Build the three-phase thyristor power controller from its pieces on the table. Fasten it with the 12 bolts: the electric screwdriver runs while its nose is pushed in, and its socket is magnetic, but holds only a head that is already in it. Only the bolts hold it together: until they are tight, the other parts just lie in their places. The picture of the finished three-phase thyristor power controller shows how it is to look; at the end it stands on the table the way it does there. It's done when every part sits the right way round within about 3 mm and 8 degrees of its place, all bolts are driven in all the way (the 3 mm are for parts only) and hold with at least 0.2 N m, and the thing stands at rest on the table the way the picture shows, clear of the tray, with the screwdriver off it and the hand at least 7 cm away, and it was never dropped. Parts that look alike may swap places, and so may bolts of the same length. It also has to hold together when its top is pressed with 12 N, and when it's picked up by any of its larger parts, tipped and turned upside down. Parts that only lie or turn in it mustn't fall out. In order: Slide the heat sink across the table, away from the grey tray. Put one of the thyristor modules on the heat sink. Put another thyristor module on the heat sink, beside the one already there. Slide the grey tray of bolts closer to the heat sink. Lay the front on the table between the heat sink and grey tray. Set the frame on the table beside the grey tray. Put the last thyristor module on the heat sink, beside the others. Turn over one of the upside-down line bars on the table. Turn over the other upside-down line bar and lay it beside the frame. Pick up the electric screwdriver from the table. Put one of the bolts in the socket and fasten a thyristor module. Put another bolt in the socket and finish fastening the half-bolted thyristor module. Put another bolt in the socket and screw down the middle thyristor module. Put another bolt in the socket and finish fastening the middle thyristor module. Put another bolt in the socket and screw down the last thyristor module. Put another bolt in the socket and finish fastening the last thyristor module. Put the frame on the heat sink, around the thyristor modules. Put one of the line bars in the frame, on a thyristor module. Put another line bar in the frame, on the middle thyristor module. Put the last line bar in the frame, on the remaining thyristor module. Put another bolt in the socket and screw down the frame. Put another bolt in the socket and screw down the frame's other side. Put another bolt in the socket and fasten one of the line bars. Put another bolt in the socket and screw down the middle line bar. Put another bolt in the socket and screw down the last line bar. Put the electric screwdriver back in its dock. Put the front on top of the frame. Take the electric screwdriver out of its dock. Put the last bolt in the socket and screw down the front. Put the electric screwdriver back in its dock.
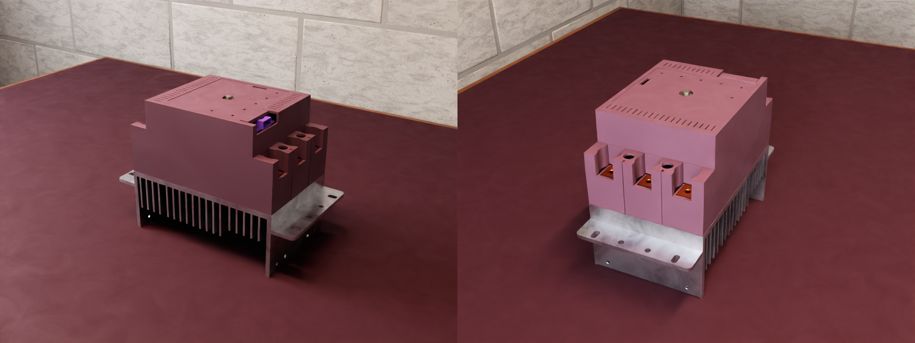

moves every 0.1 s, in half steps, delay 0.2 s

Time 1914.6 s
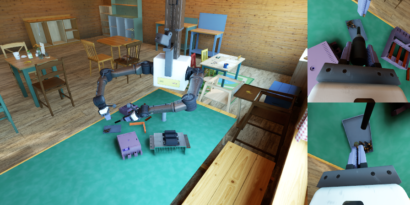C532 R406733552533594490498490400004e391668636 L446718538421555528532497595037e563671522

R496550502509538495500 L484510507
R497528500505522497500
hold
hold
hold
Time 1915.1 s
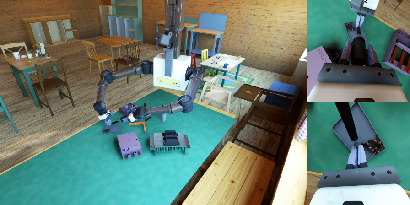C532 R405747553535593488463502407004e392674634 L441721540421554528532497595037e557676525

hold
hold
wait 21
R503498500500500500504
R508494499
R510492498
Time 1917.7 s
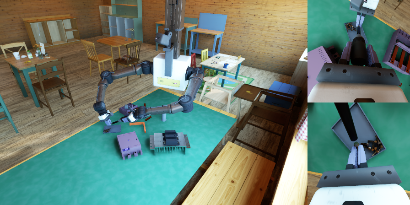C532 R405746553535593488464502407004e392674634 L442721540421554528532497595037e558676525

R505494497
R501496498
hold
hold
hold
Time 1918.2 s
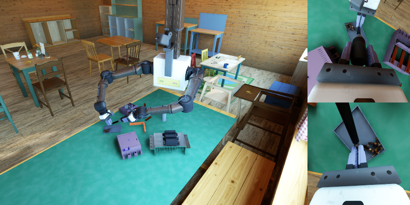C532 R407745553535593488464502407004e392673634 L442721540421554528532497595037e558676525

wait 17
R501500498
R505500497
R507498495
R507496495
R508494496
R508492496
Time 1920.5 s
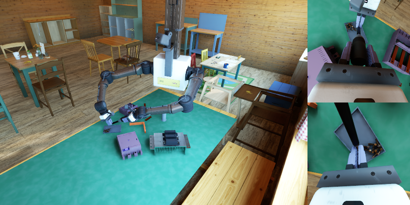C532 R408745552535593488463502407004e392673634 L442721540421554528532497595037e558676525

R511492496
R509492495
hold
hold
R504498495 L496502502
